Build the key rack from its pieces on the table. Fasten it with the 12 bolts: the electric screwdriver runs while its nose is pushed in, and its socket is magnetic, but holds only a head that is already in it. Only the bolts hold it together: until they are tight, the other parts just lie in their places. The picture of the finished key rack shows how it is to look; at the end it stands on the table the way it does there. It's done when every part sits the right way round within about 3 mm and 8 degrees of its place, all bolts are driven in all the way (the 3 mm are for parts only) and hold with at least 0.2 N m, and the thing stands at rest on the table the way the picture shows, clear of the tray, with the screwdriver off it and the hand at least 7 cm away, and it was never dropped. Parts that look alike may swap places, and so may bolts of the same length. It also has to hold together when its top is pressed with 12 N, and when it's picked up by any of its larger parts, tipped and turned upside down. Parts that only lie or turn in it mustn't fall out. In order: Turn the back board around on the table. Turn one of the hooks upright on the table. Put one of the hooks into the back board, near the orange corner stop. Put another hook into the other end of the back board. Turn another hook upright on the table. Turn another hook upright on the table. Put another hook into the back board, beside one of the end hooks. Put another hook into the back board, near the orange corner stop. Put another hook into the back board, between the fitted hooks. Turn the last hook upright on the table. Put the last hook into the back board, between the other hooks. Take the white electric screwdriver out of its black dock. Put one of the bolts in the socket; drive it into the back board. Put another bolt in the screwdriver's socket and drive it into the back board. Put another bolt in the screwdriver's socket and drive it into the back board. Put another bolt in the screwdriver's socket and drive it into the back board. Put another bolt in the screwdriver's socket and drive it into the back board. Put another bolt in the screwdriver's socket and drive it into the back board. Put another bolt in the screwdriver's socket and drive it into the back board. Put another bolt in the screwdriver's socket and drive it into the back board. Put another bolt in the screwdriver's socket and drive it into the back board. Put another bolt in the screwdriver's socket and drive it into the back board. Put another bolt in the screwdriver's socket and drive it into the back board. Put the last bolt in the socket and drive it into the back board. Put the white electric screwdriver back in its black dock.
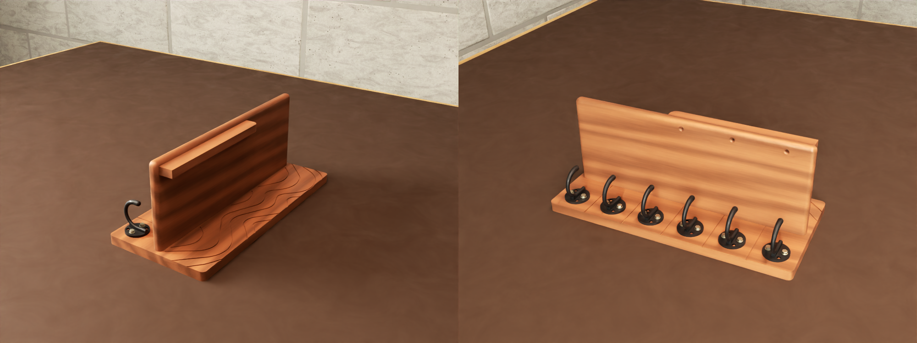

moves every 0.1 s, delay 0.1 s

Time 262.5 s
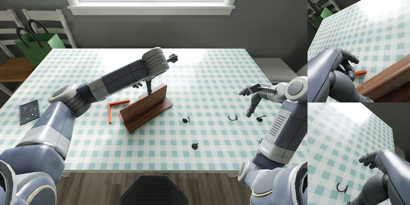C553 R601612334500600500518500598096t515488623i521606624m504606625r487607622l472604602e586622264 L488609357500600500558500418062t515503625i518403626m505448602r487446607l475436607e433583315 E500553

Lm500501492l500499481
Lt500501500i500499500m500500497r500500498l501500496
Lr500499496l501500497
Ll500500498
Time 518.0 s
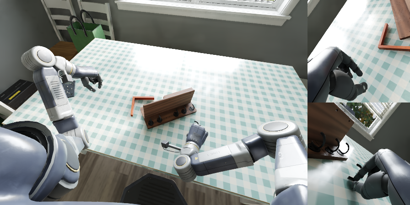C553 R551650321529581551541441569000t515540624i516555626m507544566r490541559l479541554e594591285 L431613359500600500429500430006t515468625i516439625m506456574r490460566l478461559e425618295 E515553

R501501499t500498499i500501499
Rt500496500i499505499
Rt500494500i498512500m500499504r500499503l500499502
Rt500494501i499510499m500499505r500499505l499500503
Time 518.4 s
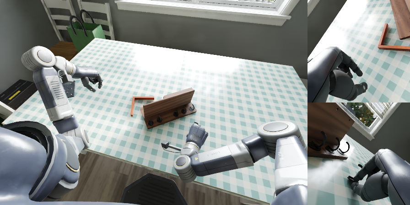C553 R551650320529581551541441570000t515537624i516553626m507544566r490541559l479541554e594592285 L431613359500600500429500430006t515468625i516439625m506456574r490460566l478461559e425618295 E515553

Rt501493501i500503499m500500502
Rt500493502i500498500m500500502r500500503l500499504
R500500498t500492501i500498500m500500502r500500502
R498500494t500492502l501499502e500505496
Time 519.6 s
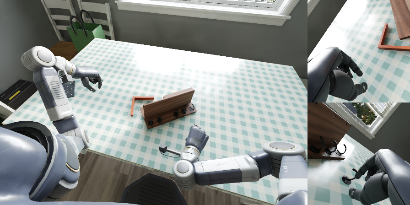C553 R548644314526584548542446572012t515526625i516562625m506544574r490540566l479539559e599601272 L431613359500600500429500430006t515468625i516439625m506456574r490460566l478461559e425618295 E515553

R513488517476497520500
R513492518474496521500
R512495517474496521500t500501500
R510498516475496520500e514485490
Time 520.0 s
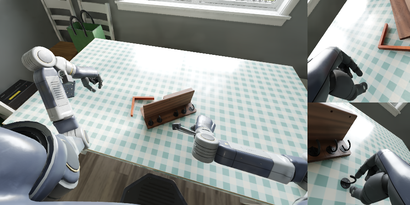C553 R551640319505597522549478585009t515529624i516562625m506544574r490540566l479539559e612595261 L431613359500600500429500430006t515468625i516439625m506456574r490460566l478461559e425618294 E515553

R507501513479497517500
R502506506488498510500
R498510500495499504500
R498507497
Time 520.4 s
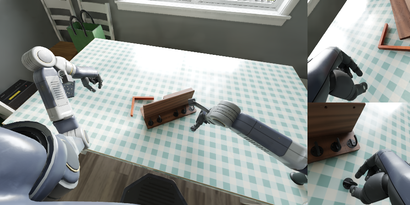C553 R554641325477597488544521587008t515530624i516562625m506544574r490540566l479539559e615591258 L431613359500600500429500430006t515468625i516439625m506456574r490460566l478461559e425618294 E515553

hold
R500500499
hold
hold
hold
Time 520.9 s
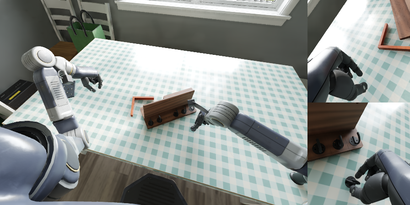C553 R553643324477596486544523587008t515530624i516562625m506544574r490540566l479539559e615592258 L431613359500600500429500430006t515468625i516439625m506456574r490460566l478461559e425618294 E515553

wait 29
R501501500
R502502500
R502502500
R501502500t500503500i500497500
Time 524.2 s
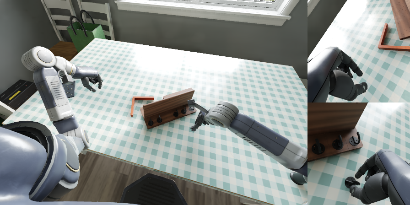C553 R553643325477596486544523587008t515530624i516562625m506544574r490540566l479539559e615592258 L431613359500600500429500430006t515468625i516439625m506456574r490460566l478461559e425618294 E515553

R500503500t500505500i500496500
R499503499i500495500
R500502498t500505500i501495500
Rt500504500i501495500
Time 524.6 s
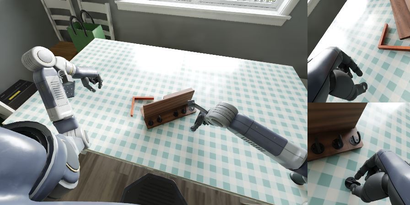C553 R553645325477596486544523587002t515534624i516559625m506544574r490540566l479539559e615593258 L431613359500600500429500430006t515468625i516439625m506456574r490460566l478461559e425618294 E515553

Rt500504500i501495500
Rt499501500i500495500
Rt500502499i500498499m500500499
Rm500500498r500500499l500500499
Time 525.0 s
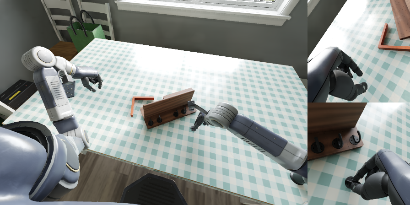C553 R554645325477596486544523587000t515537625i516555626m506544574r490540566l479539559e615593257 L431613359500600500429500430006t515468625i516439625m506456574r490460566l478461559e425618294 E515553

Rm500500498r500500498l500500498
Rm500500498
R499498500
R499495500
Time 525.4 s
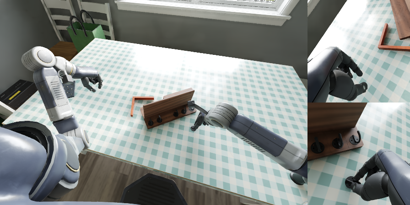C553 R554645325477596486544523587000t515537624i516555626m506544572r490540564l479539558e615593257 L431613359500600500429500430006t515468625i516439625m506456574r490460566l478461559e425618294 E515553

R500493499
R500493499r500500499
R500495499
hold
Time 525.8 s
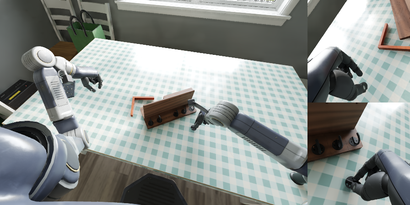C553 R553643325477596486544523587000t515537624i516555626m506544572r490540564l479539558e615592258 L431613359500600500429500430006t515468625i516439625m506456574r490460566l478461559e425618294 E515553

hold
hold
hold
hold
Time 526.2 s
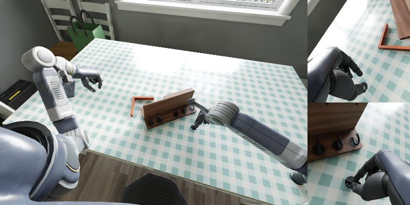C553 R553642325477596486544523587000t515537624i516555626m506544572r490540563l479539557e615592258 L431613359500600500429500430006t515468625i516439625m506456574r490460566l478461559e425618294 E515553

hold
hold
hold
hold
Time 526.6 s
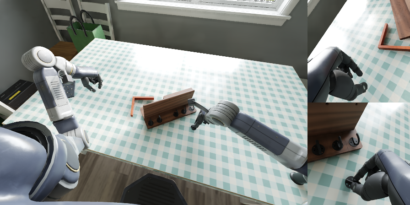C553 R553642325477596486544523587000t515537624i516555626m506544572r490540563l479539557e615592258 L431613359500600500429500430006t515468625i516439625m506456574r490460566l478461559e425618294 E515553

hold
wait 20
R500499499
R500493499e502495503
R499485499500502500500
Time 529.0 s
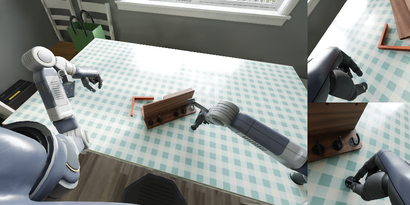C553 R553642325477596486544523587000t515537624i516555626m506544572r490540563l479539557e615592258 L431613359500600500429500430006t515468625i516439625m506456574r490460566l478461559e425618294 E515553

R491476502500507500500
R481470507500513500500e486491533
R471471511500520500500
R464477515500525499500
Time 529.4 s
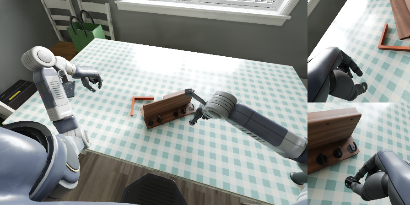C553 R548631327475596490556523580000t515537624i516555626m506544572r490540563l479539557e612589266 L431613359500600500429500430006t515468625i516439625m506456574r490460566l478461559e425618295 E515553

R460486517499528499500e453490555
R458494518499530500500e451477552
R458504518500529500500e451472544
R461514516500526500500e451481533
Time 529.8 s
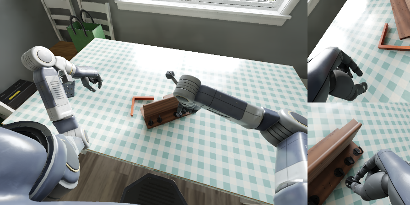C553 R530626336474597500584523549000t515537624i516555626m506544572r490540563l479539557e594583289 L431613358500600500429500430006t515468625i516439625m506456574r490460566l478461559e425618294 E515553

R474522510500519500500
R488527504501510500500
R498524499501504500500e493510499
R501517498
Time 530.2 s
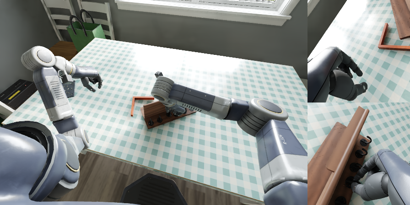C553 R521636340476597506594522528000t515537624i516555626m506544572r490540563l479539557e579581298 L431613358500600500429500430006t515468625i516439625m506456574r490460566l478461559e425618294 E515553

R500509498
hold
hold
hold
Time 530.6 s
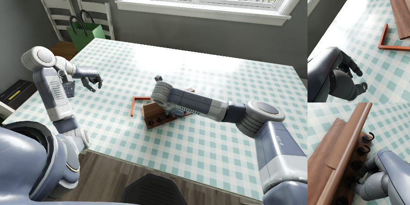C553 R521640340475597507594522527000t515537624i516555626m506544572r490540563l479539557e578583297 L431613358500600500429500430006t515468625i516439625m506456574r490460566l478461559e425618294 E515553

Ri500498499
hold
hold
hold
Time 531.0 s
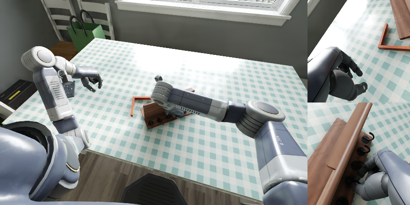C553 R521640340475597507594522527000t515537624i516555625m506544572r490540563l479539557e578583297 L431613358500600500429500430006t515468625i516439625m506456574r490460566l478461559e425618294 E515553

hold
hold
hold
hold
hold
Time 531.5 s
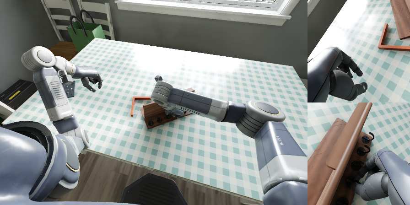C553 R521640340475597507594522527000t515537624i516555625m506544572r490540563l479539557e578583297 L431613358500600500429500430006t515468625i516439625m506456574r490460566l478461559e425618294 E515553

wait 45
R501501499500499500500
R500502499500497500500
R500503499
R500502498
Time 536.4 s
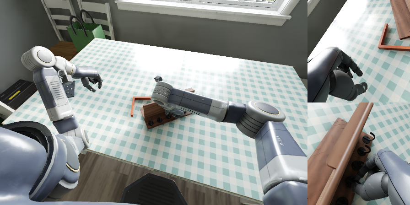C553 R521640340475597506593522529000t515537624i516555625m506544572r490540563l479539557e578583297 L431613358500600500429500430006t515468625i516439625m506456574r490460566l478461559e425618294 E515553

R500501498
R499501499
R499502499
hold
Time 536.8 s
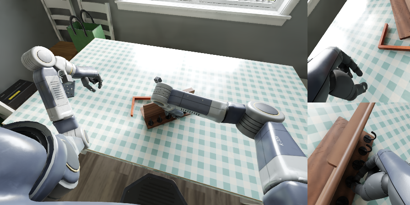C553 R520641340475597506593522530000t515537624i516555625m506544572r490540563l479539557e578584297 L431613358500600500429500430006t515468625i516439625m506456574r490460566l478461559e425618294 E515553

R501501499
hold
hold
Ri500499500
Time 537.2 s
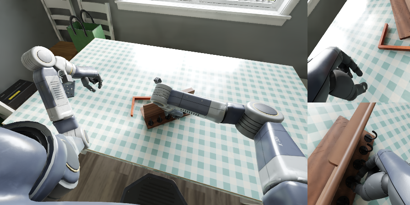C553 R520642340475597506593522530000t515537624i516555625m506544572r490540563l479539557e578584297 L431613358500600500429500430006t515468625i516439625m506456574r490460566l478461559e425618294 E515553

hold
hold
hold
hold
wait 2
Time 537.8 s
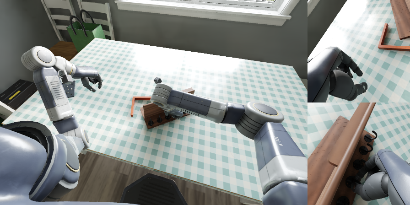C553 R520642340475597506593522530000t515538624i516555625m506544571r490540563l479539557e578584297 L431613358500600500429500430006t515468625i516439625m506456574r490460566l478461559e425618294 E515553

hold
hold
R501500499
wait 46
Rt499501500
hold
Rt500501500
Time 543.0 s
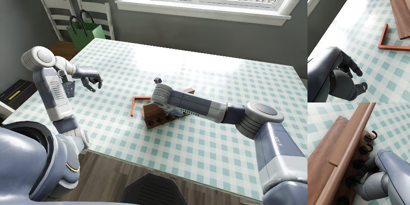C553 R520642340475597506593522530000t515538624i516555625m506544571r490540563l479539557e578584297 L431613358500600500429500430006t515468625i516439625m506456574r490460566l478461559e425618294 E515553

Ri500498500
hold
Rt500502499i500497499
hold
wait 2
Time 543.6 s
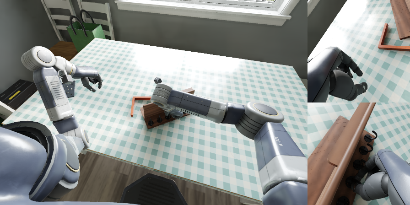C553 R520642340475597506593522530000t515538624i516554625m506544571r490540563l479539557e578584297 L431613358500600500429500430006t515468625i516439625m506456574r490460566l478461559e425618294 E515553

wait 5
Rt501502500
hold
hold
hold
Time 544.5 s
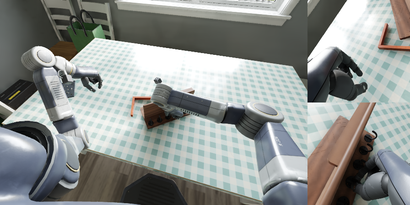C553 R520642340475597506593522530000t515538624i516554625m506544571r490540563l479539557e578584297 L431613358500600500429500430006t515468625i516439625m506456574r490460566l478461559e425618294 E515553

hold
Rt500501500i500499500
Rt500499500i500501500
Rt500498500i500502500
Rt500497500i500503500
Rt500496500i499504500
